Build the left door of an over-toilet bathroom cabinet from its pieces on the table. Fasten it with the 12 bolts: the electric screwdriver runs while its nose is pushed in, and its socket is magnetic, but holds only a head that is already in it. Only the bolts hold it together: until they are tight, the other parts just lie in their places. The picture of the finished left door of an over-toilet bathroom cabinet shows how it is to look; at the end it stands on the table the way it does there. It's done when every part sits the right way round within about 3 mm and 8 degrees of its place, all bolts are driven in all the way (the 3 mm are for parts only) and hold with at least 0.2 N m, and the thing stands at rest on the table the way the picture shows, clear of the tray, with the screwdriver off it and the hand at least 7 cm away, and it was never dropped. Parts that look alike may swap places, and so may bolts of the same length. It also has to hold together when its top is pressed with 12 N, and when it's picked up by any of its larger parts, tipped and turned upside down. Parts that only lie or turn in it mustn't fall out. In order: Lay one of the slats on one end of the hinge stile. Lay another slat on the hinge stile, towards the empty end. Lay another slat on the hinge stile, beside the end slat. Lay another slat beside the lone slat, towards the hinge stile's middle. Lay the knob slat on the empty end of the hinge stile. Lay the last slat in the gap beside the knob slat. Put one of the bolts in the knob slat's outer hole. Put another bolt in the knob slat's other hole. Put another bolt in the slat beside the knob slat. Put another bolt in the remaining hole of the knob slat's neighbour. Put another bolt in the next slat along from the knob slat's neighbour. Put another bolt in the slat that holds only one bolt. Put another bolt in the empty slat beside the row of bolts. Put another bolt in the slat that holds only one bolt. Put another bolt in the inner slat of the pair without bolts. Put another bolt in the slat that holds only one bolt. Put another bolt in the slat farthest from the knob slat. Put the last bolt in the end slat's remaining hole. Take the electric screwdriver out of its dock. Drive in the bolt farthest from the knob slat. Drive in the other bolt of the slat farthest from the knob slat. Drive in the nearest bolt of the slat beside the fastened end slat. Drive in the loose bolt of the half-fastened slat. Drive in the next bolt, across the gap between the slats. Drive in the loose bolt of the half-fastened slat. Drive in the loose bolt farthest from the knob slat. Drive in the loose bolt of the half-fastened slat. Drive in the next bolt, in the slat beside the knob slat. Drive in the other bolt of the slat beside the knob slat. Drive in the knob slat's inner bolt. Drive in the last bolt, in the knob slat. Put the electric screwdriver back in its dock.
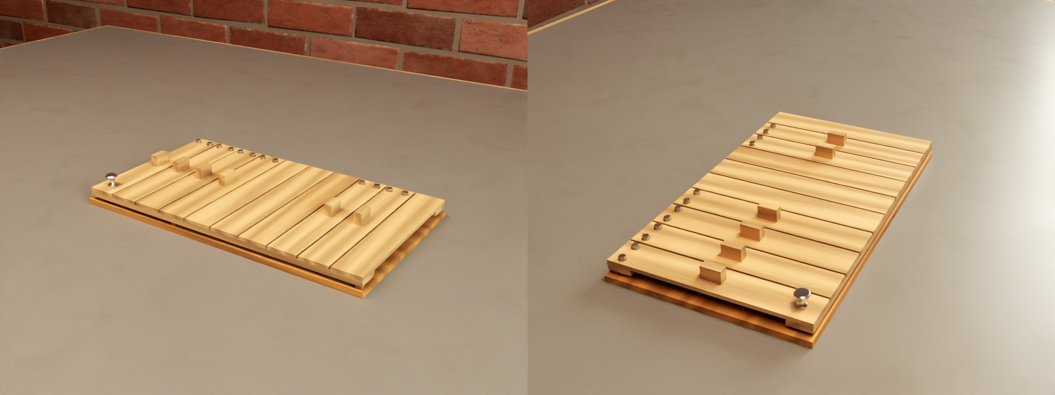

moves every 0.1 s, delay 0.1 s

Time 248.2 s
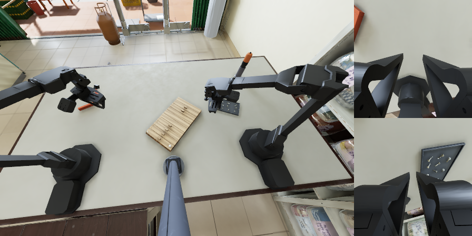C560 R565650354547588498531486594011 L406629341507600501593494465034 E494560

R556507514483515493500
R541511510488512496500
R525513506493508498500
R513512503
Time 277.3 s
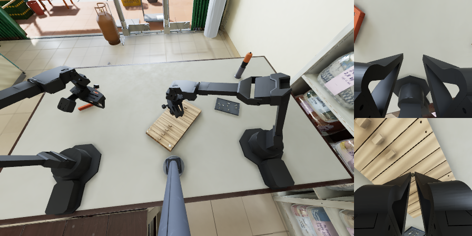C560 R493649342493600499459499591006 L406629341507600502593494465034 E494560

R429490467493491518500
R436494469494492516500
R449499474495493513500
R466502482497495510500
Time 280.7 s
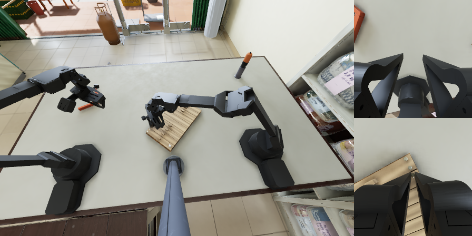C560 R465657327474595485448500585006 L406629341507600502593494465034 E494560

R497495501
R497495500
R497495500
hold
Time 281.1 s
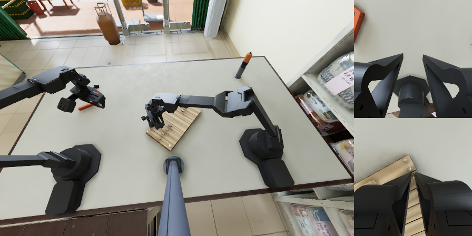C560 R465657327473595485448499586006 L406629341507600502593494465034 E494560

R497494500500499503500
R497489501498499507500
R496482503496500513500
R497479504493500518500
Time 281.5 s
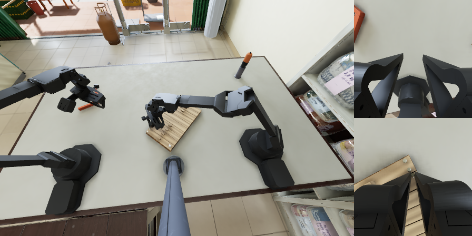C560 R464658327471594483447499585006 L406629341507600502593494465034 E494560

R497479504492501521500
R497479504491501522500
R497479504491502522500
R496479505491502520500
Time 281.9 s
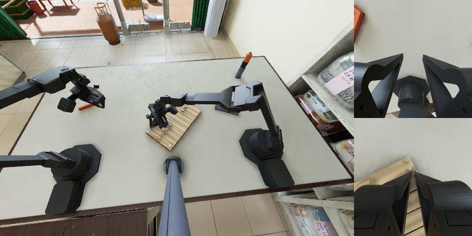C560 R465658327456586475447498585006 L406629341507600502593494465034 E494560

R496479505493502518500
R496479505495502513500
R496479505
hold
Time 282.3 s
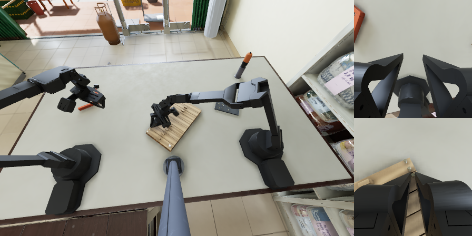C560 R465658327444577468448497585006 L406629341507600502593494465034 E494560

hold
hold
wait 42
R496479505501501505514
R496479505501501505512
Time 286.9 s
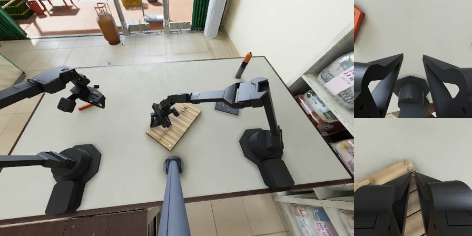C560 R465658327444576468448498585006 L406629341507600502593494465034 E494560

hold
hold
R495477505
R493472505502501505500
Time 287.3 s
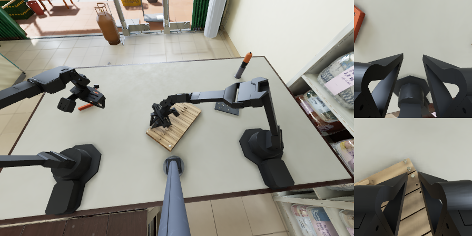C560 R465658327443576468448498586018 L406629341507600502593494465034 E494560

R492467505
R492463505
R491458505
R492455504
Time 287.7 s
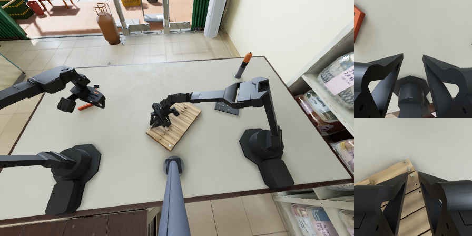C560 R465657328443576468449498586018 L406629341507600502593494465034 E494560

R499456506501502504493
R513463510501504498500
R529470517501507492500
R546478525501511485500
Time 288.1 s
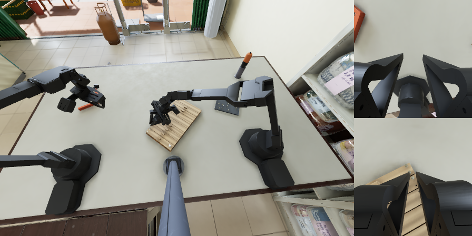C560 R465651328444576468450499586011 L406629341507600502593494465034 E494560

R557482531501515481500
R562483535501517479500
R565484535501518478500
R566485534501518478500
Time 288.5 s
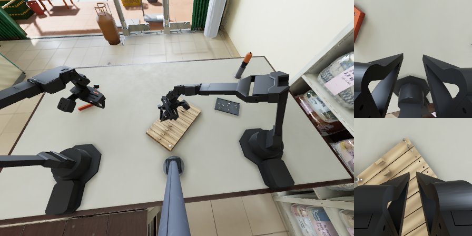C560 R482650335458587474463510592011 L406629341507600502593494465034 E494560

R566486533501519478500
R567486533501520478500
R567486533501521477500
R568486533500522477500
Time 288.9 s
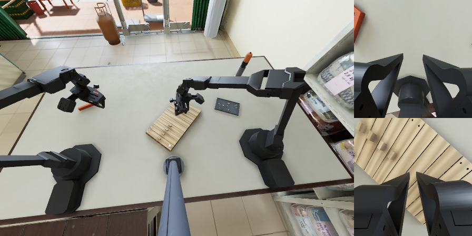C560 R503651344479596479487518597011 L406629341507600502593494465034 E494560

R568487533500523477500
R567488532499524477500
R567490532499525477500
R566492532497526477500
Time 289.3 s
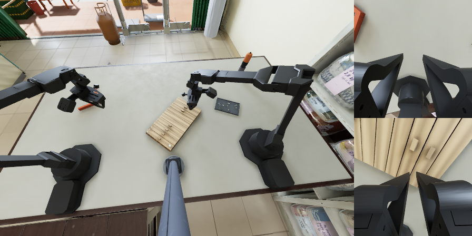C560 R524650354501598480517520597011 L406629341507600502593494465034 E494560

R567494532496527476500
R567495531495528476500
R567497530495528475500
R564496530495528477500
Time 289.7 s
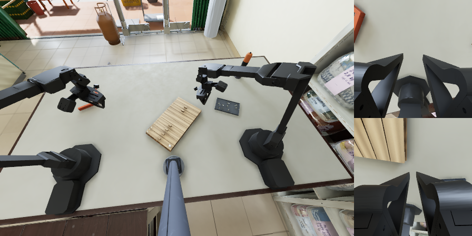C560 R545650363521594471548515586011 L406629341507600502593494465034 E494560

R559499527494526479500
R552504524495523482500
R541508519496518487500
R526510512498512492500
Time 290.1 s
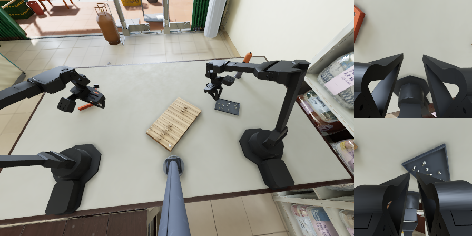C560 R565651370533584457574506567011 L406629341507600502593494465034 E494560

R513509508
R504506505
R501503504
hold
